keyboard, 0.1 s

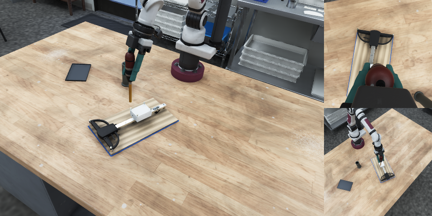R -76 467 702, -27 94 -23, -66 0 75, 32. Camera 1448, 5 66 75, 100 -8 0

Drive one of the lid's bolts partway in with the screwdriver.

> f4 s1 x10
